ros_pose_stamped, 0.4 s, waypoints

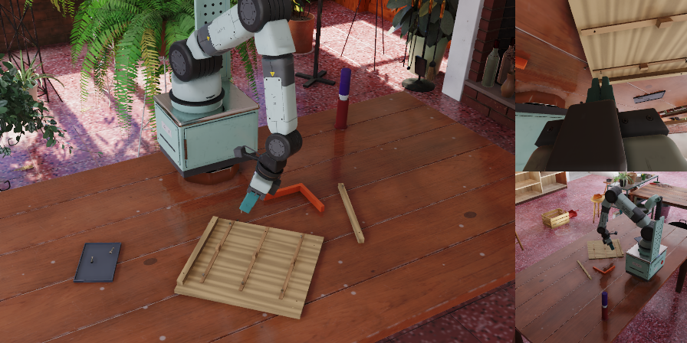R 346 -48 89, -27 -32 -91, 76 -65 0, 6. Camera 1553 -698 1068, -73 42 -54, 48 88 2
pose: {position: {x: 0.3465, y: -0.0478, z: 0.0893}, orientation: {x: 0.888, y: 0.407, z: -0.193, w: 0.091}}
gripper: {position: 0.0060}

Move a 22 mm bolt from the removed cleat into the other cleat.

pose: {position: {x: 0.3150, y: -0.1000, z: 0.0655}, orientation: {x: 0.900, y: 0.382, z: -0.194, w: 0.085}}
gripper: {position: 0.0001}
